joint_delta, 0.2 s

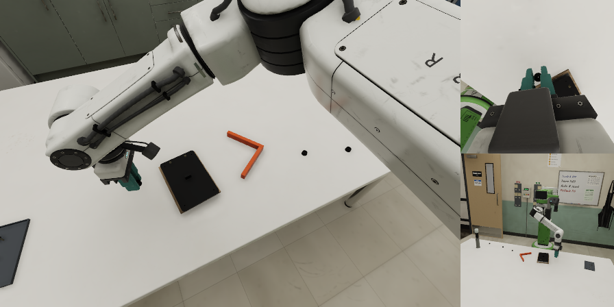R joints 5 99 -119 90 100 -62 8, 849 275 67, 0 0 -100, 95 -30 0, 17. Torso joints 361. Base. Head -25 52. Camera 510 163 515, 56 -26 -79, -42 -91 0

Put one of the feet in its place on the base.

R533505497472518496440493 T493 E500500
